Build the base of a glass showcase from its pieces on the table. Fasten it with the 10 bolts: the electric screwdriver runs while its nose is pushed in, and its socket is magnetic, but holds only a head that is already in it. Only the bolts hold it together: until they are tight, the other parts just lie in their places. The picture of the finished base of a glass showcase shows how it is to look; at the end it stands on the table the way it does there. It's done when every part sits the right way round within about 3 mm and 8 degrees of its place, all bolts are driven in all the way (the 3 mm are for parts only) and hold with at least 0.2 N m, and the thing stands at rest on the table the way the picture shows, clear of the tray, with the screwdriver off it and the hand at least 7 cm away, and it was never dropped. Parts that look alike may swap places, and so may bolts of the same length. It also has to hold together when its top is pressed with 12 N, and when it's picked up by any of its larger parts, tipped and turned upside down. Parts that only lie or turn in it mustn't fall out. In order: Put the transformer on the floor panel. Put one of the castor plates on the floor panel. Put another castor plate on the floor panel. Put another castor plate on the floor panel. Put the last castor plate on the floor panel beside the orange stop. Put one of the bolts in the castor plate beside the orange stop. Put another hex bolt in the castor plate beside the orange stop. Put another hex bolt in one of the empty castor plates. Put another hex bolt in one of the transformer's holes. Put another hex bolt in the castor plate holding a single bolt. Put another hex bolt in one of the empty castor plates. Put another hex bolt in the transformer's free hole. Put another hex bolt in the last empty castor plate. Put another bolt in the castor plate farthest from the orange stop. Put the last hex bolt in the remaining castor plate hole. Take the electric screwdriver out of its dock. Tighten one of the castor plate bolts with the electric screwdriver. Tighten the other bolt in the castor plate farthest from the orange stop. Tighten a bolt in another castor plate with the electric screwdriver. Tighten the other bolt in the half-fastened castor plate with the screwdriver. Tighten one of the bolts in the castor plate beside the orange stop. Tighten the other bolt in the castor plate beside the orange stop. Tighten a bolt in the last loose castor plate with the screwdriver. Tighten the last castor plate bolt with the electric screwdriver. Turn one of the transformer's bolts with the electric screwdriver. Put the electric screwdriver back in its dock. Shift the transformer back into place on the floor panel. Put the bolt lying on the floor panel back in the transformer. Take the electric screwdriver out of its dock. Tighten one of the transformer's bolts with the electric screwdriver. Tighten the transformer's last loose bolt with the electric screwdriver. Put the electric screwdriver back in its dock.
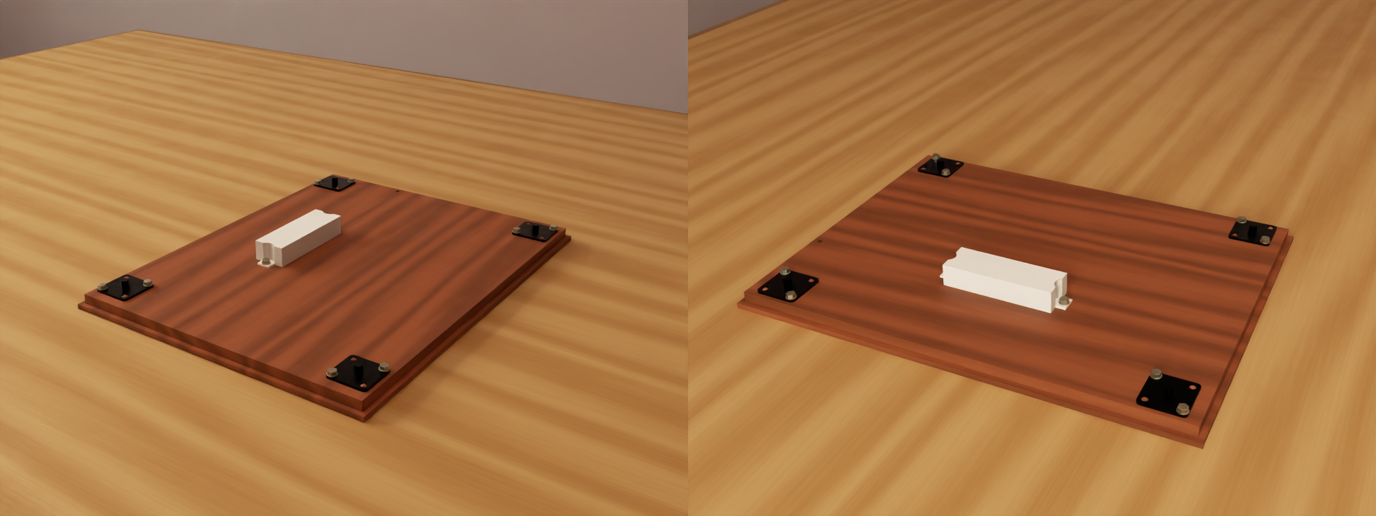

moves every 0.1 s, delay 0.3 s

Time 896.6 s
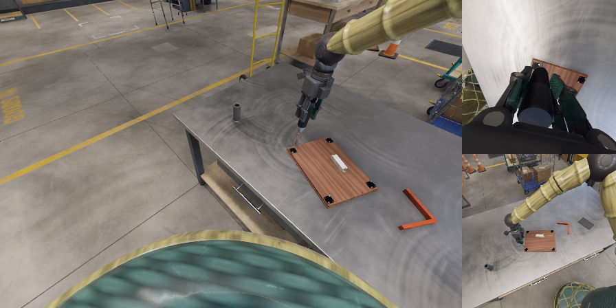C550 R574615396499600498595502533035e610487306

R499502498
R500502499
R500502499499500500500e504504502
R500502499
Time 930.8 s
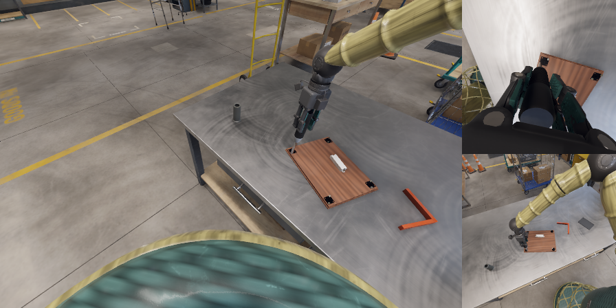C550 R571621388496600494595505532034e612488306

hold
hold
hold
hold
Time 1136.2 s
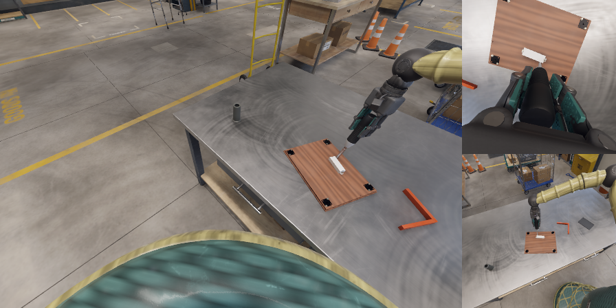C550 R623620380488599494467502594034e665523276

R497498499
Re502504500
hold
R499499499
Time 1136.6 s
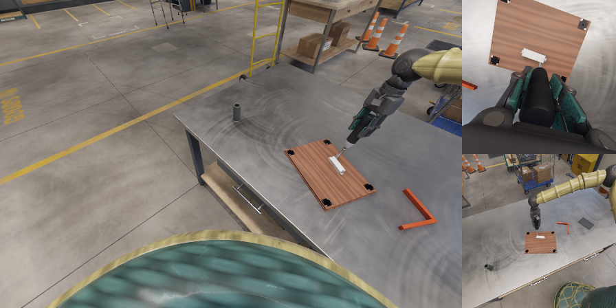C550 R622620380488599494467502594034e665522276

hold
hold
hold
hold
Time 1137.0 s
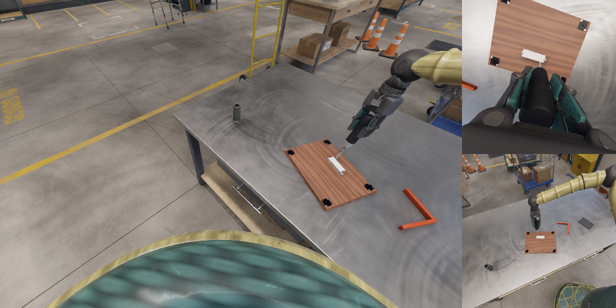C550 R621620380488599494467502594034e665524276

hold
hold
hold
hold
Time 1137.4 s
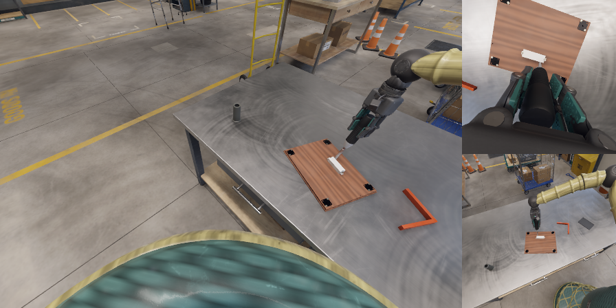C550 R621620380488599494467502594034e665524276

hold
hold
hold
hold
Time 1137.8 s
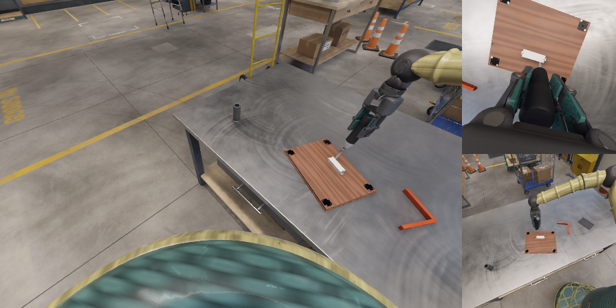C550 R621620380488599494467502594034e665524276

hold
hold
hold
hold
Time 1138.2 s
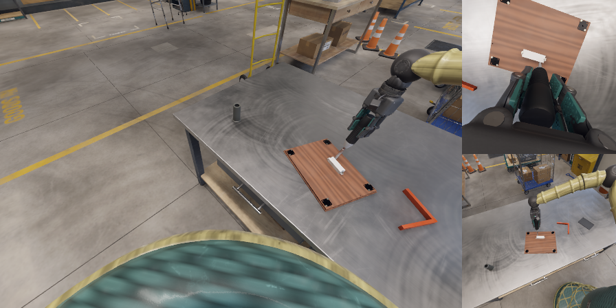C550 R621620380488599494467502594034e665524276

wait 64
R500498500
R501498500
R502497500
R501496500
R500493500
R499490500
R499488500
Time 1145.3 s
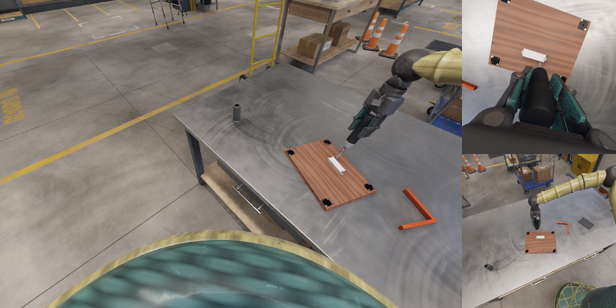C550 R622620380488599494467502594034e666524276

R499488500
R498491500
R496495500500500499500
R490496500501500497500
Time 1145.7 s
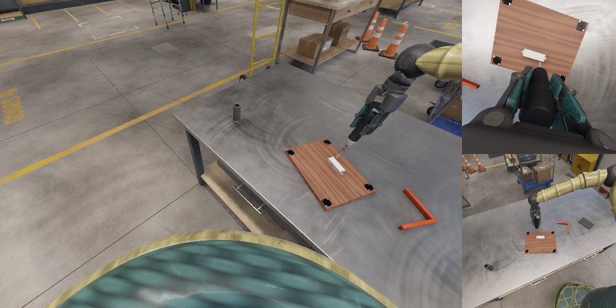C550 R622616380488599494467501594034e665522275

R483496499501500496500
R479496499502500494500
R478497499502500494500
R478498498502500494500
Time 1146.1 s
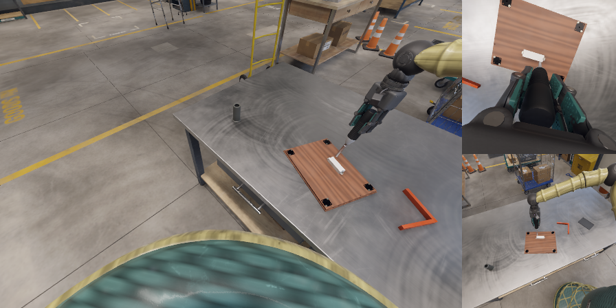C550 R619615380490599495467502594034e664520275

R480498499502500494500e488488509
R483498499501500495500
R489498500
R495498500500500499500
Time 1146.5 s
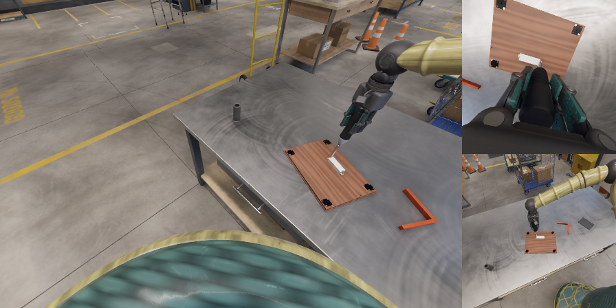C550 R611614380500600498467502595034e659514279

hold
hold
hold
hold
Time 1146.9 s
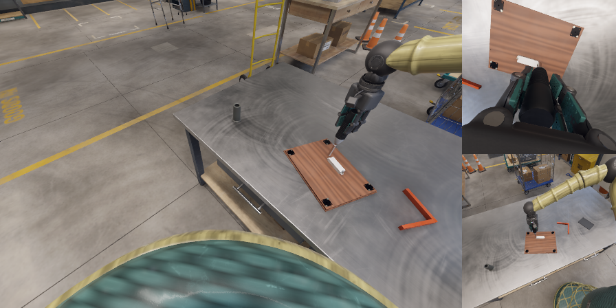C550 R607614380504600499467503595034e656511281

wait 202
R501499501
R502498502
R503498502
R502499501
R500500500
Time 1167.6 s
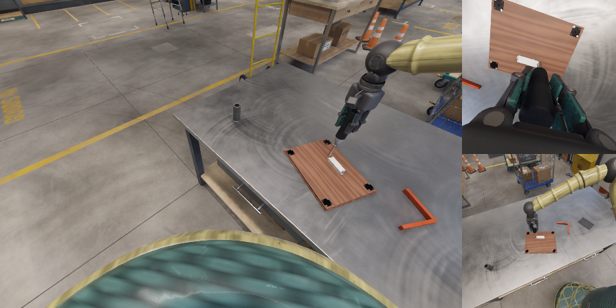C550 R607614380504600499467502595034e656511281

R499501500
R499502500
R500503500
R500503500
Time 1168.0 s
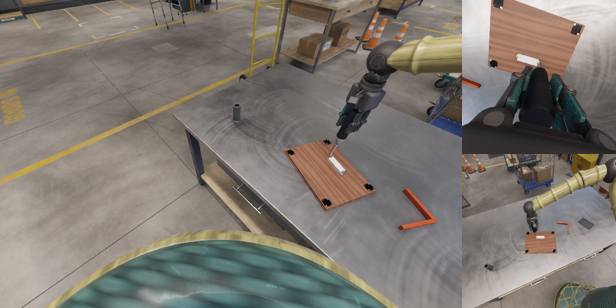C550 R608615381503600499467502595034e656512282

R500502500
R499502499
R499502498
hold
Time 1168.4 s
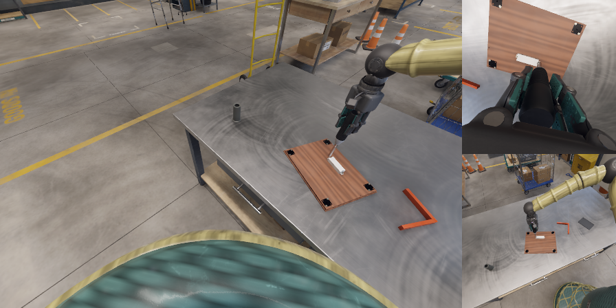C550 R608617381504600499467503595034e656512282

R500500498
hold
R500500499
R499501500
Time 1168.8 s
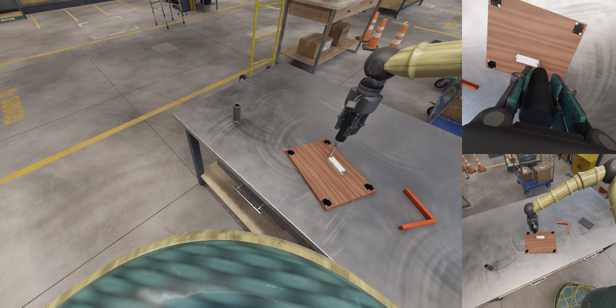C550 R608618380504600499467502595034e656512282

hold
R500501500
R501501500
hold
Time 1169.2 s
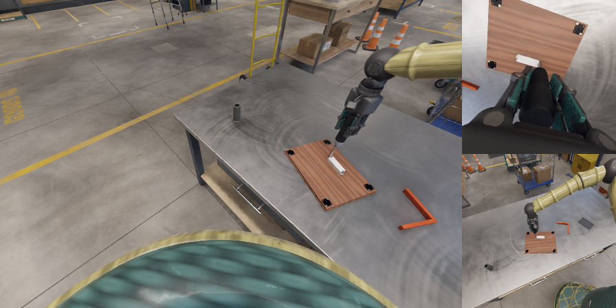C550 R609618380503600499467502595034e656513282

R501501500
R502501501
hold
R502501501
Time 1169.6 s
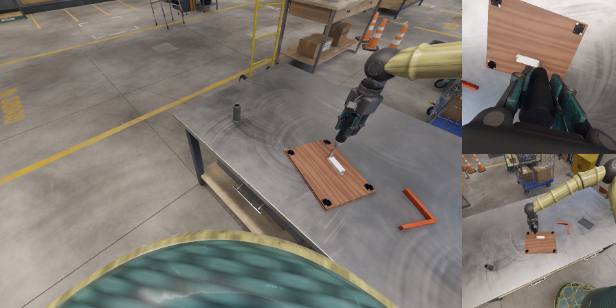C550 R609618380503600499467502595034e656513282

R502501500501500499500
hold
R501500500
hold
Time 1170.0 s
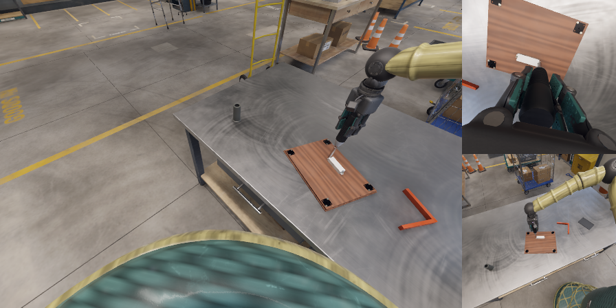C550 R610619381503600498467503595034e657513282

hold
R499500500
R499499500
R499498500
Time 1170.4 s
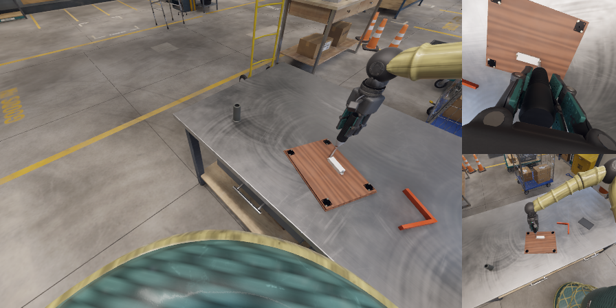C550 R610618381503600499467502595034e657513282

R500497501
R500496500
R498496499e502502499
R497497498
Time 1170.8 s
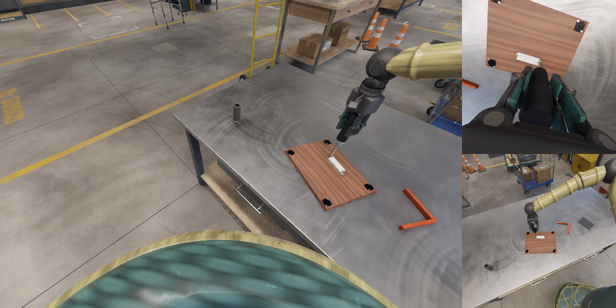C550 R610618381504600499467502595034e657513282

R497498498
hold
R498499499
R499500499
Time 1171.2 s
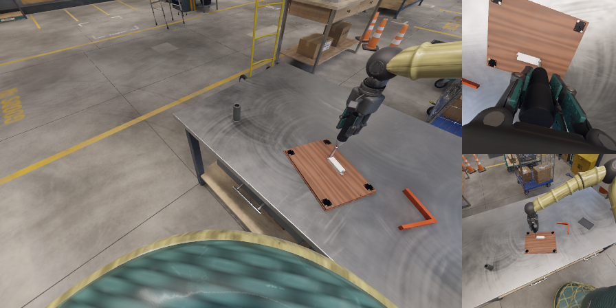C550 R610618380504600499468502595034e657513282

R499501500
R500500500
hold
hold
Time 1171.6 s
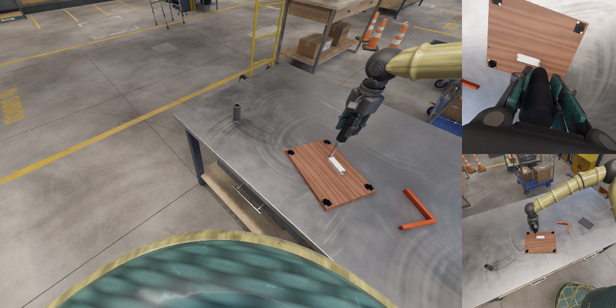C550 R609618380504600499467502595034e657513281

hold
hold
hold
hold
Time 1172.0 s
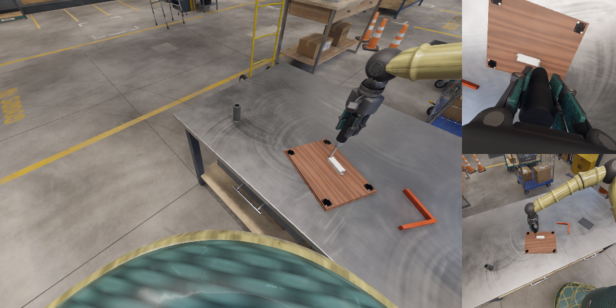C550 R609618380504600499467502595034e657513282

R499500500
R499501500
R499502500
R500502500
hold
R500502500
hold
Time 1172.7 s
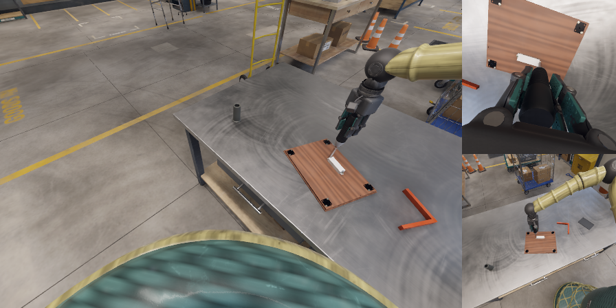C550 R609619380504600499467502595034e657513282

R499503500
R499504500
R500505500
hold
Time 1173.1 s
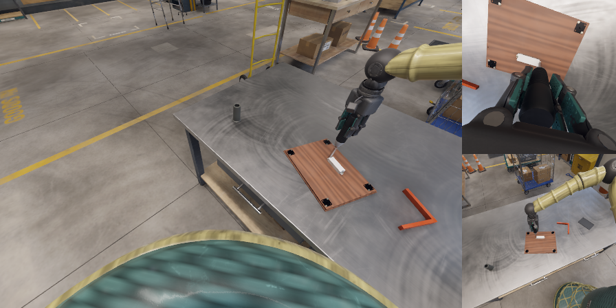C550 R609619380504600499467502595034e657513282

R499505499
R499506499
R499506499
R499505499
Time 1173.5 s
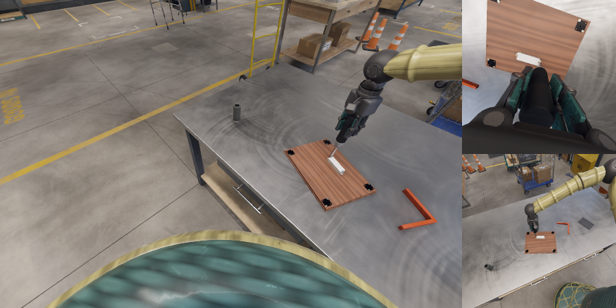C550 R610619380505600500467502594034e657513283

hold
hold
hold
hold
